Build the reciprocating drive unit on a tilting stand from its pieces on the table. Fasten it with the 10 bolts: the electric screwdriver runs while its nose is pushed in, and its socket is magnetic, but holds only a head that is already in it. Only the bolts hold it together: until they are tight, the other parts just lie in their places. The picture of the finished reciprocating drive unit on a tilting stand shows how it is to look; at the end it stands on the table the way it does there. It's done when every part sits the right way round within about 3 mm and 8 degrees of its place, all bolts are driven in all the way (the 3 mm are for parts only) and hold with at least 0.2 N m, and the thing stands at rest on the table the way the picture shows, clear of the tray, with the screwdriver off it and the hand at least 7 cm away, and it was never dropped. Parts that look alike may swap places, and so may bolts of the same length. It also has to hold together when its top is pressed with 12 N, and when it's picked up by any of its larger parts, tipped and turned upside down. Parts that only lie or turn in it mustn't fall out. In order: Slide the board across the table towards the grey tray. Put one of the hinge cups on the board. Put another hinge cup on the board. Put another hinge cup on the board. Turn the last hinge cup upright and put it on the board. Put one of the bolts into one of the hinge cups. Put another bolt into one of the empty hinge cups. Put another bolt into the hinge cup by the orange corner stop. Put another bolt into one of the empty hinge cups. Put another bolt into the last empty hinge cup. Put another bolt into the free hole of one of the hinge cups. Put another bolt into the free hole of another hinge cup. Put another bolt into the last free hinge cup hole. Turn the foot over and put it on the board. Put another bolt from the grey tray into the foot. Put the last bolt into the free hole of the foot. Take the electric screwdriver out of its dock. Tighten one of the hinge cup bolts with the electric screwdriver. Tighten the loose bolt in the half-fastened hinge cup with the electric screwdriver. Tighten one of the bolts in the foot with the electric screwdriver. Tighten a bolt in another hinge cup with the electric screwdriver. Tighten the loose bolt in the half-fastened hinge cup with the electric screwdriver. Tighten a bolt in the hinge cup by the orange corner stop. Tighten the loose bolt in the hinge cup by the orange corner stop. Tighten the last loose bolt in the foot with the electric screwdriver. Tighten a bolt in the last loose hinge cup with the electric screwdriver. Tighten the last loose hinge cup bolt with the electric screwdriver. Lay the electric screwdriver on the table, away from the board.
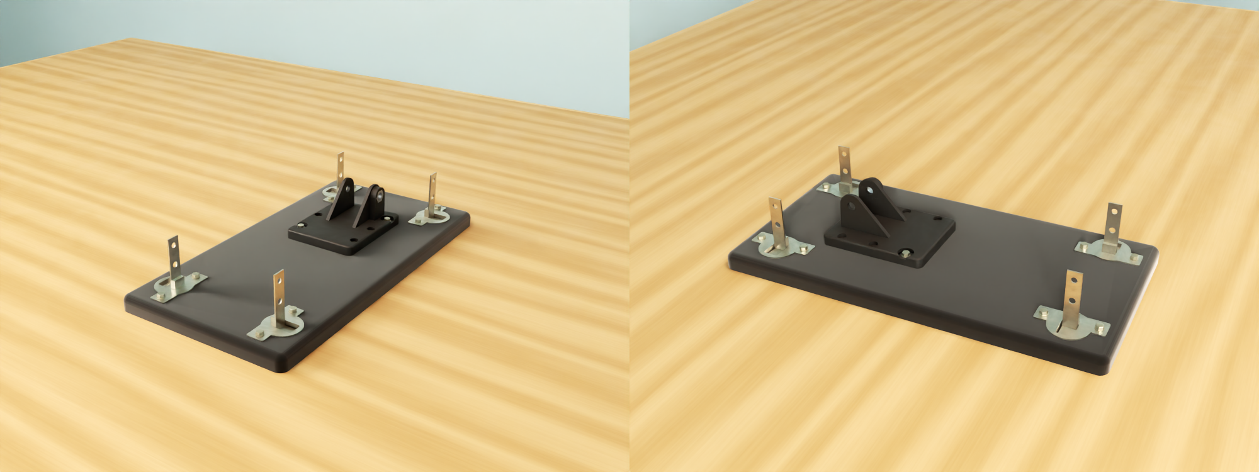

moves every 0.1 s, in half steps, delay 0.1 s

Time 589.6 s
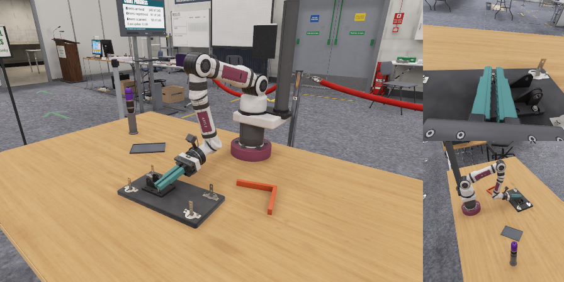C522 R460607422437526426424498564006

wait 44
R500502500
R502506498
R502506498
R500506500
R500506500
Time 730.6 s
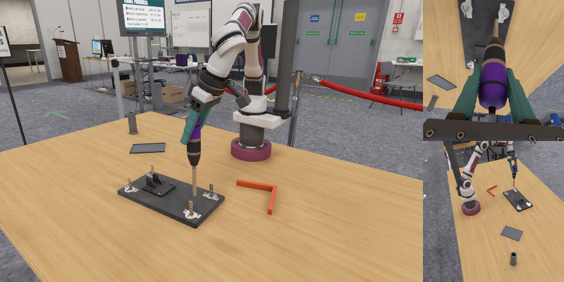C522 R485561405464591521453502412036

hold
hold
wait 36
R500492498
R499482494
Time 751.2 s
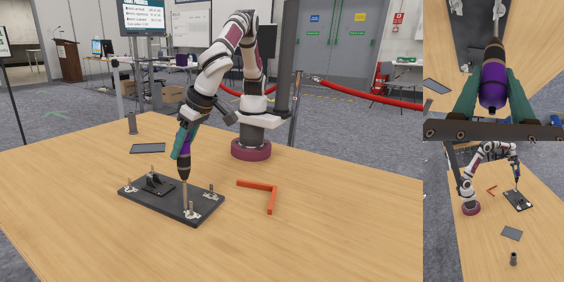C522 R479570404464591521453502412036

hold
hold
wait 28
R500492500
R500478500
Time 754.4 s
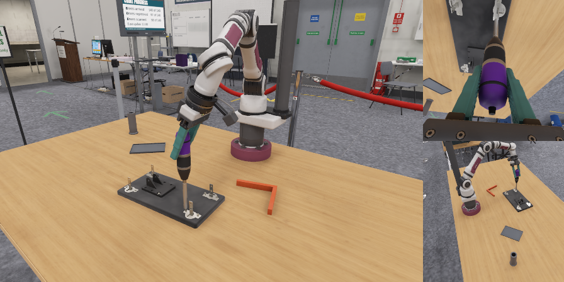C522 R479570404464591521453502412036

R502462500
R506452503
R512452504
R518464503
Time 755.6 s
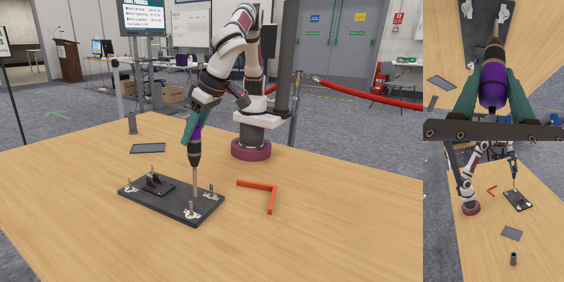C522 R485561405464591521453502412036

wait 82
R496498499
R472498496
R454500493
R466506495
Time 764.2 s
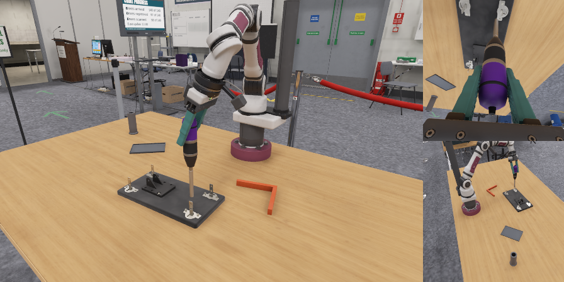C522 R482561404464591521453502412036

R488514498
R500520498
R502526500
R500526500
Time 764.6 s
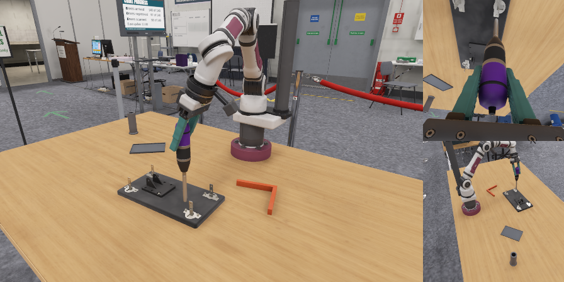C522 R479565404464591521453502412036

R500522500
R502516500
R502512500
hold
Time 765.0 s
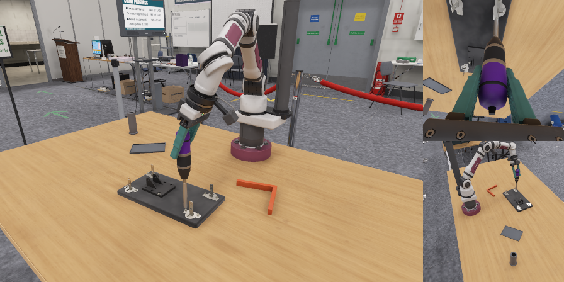C522 R479570404464591521453502412036

R500500500
hold
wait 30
R500502498
R500504498
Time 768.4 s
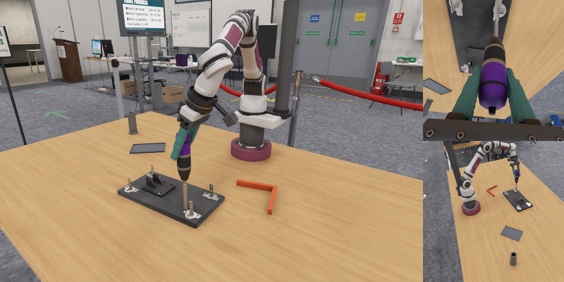C522 R479571404464591521453502412036

R500506500
R500506500
R502508500
R500508500
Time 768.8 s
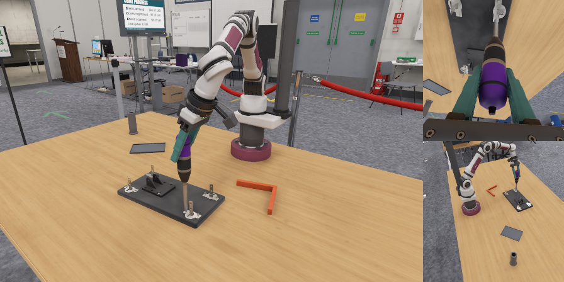C522 R479572404464591521453502412036

R500508500
hold
hold
hold
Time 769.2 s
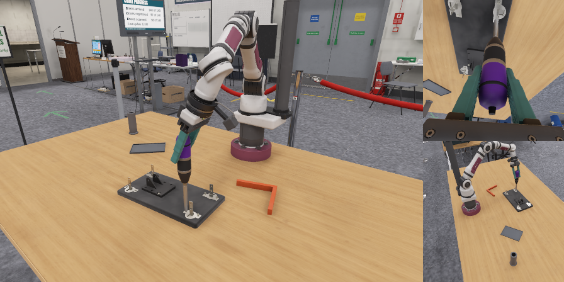C522 R479573404464591521453502412036

hold
hold
hold
hold
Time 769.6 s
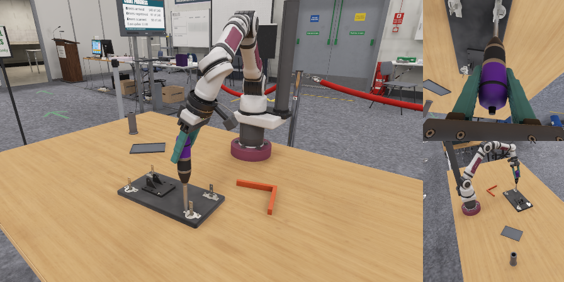C522 R479573404464591521453502412036

hold
hold
hold
hold
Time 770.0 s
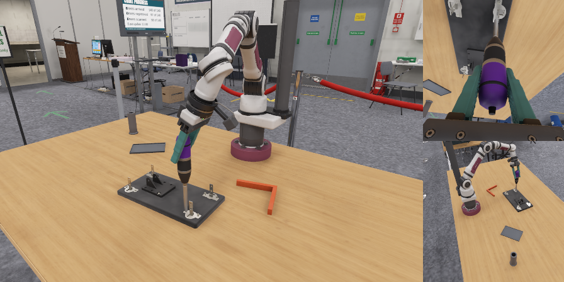C522 R479573404464591521453502412036

hold
hold
hold
hold
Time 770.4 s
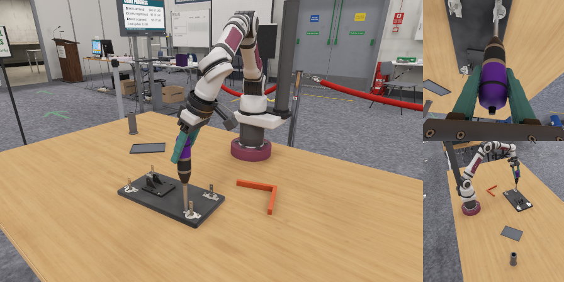C522 R479573404464591521453502412036

hold
hold
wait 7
R500504500
hold
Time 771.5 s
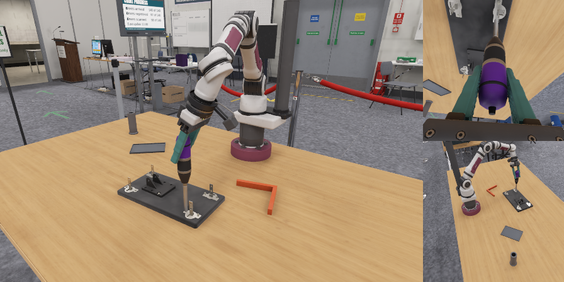C522 R479573404464591521453502412036

R500506500
hold
hold
hold
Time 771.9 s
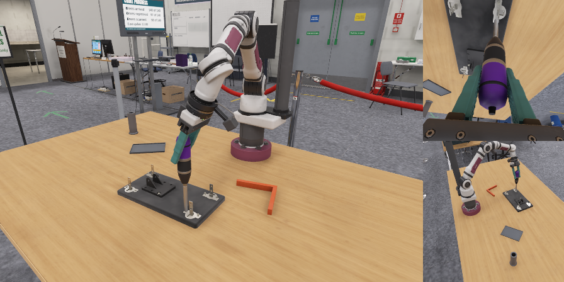C522 R479573404464591521453502412036

hold
hold
hold
hold
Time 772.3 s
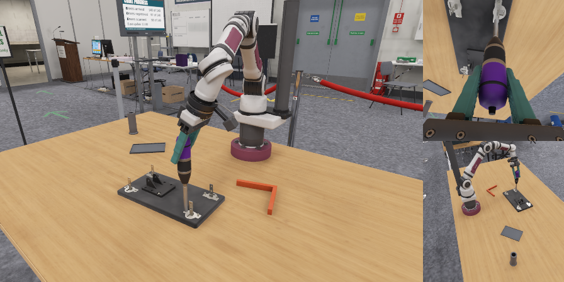C522 R479573404464591521453502412036

hold
R500504502
hold
R500504500
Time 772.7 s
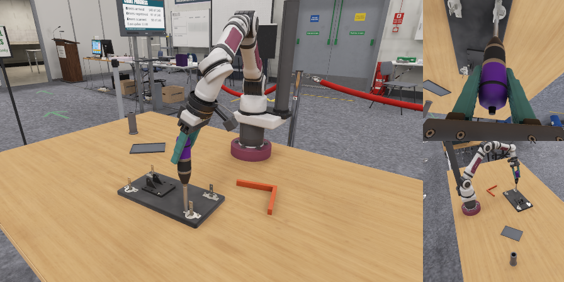C522 R479573404464591521453502412036

hold
hold
hold
R500506500
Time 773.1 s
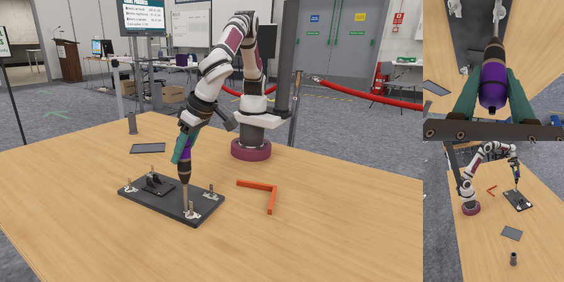C522 R479573404464591521453502412036

hold
hold
hold
hold
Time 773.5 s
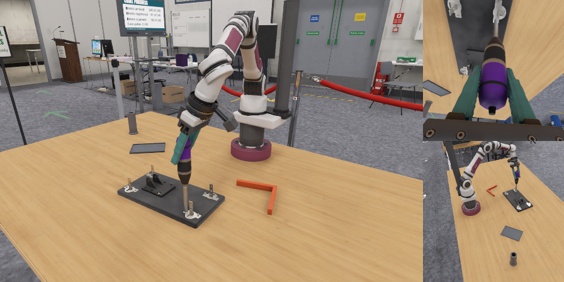C522 R479574404464591521453502412036

hold
hold
hold
R500506500
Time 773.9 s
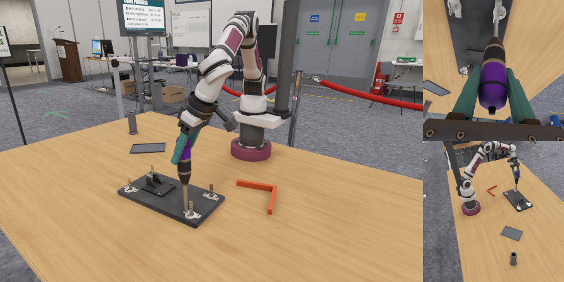C522 R479574404464591521454502411036

hold
hold
hold
hold
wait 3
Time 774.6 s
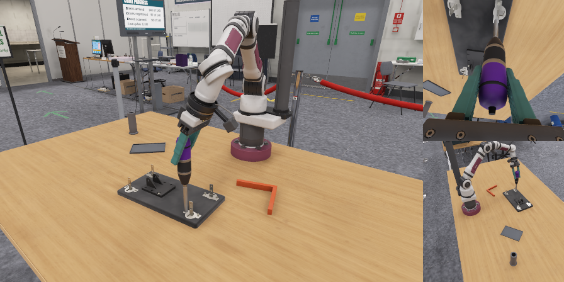C522 R479574404464591521453502412036

hold
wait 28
R500502502
R498496502
R499496504
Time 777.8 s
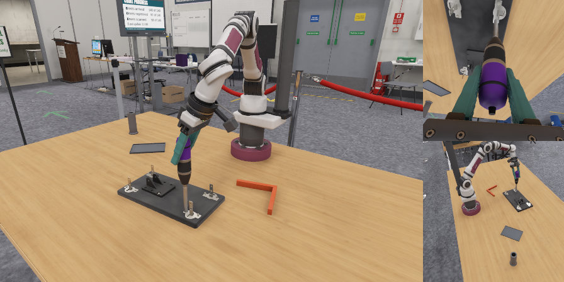C522 R479574404464591521453502412036

R505500509498500502500
R508500513495500503500
R512500518493500505500
R513502522491502505500
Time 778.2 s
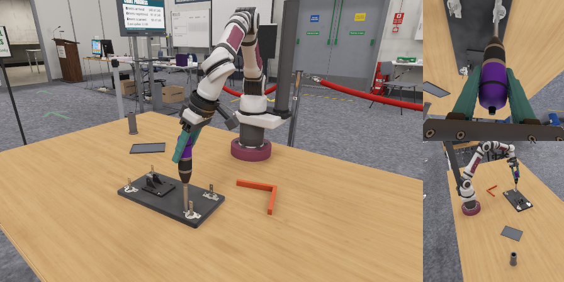C522 R480573405462591518453498412036

R514504526491502507500
R516504527489502506500
R516506529489500506500
R516508527489500506500
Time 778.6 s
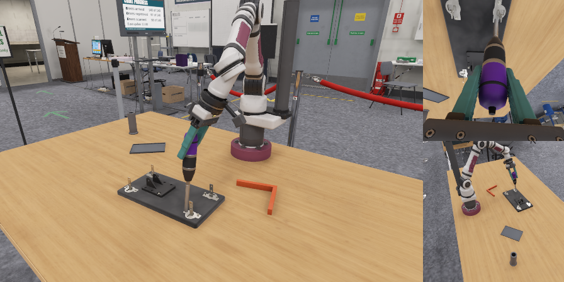C522 R482574410456589507454484413036

R515508524489502506500
R513510522491502507500
R511512522491502505500
R509512520491500505500
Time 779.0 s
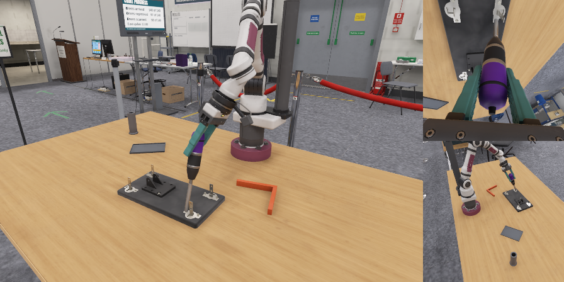C522 R486575415448586496456470416036

R508508515493500503500
R507500509496502501500
R503492505498502500500
R502484498
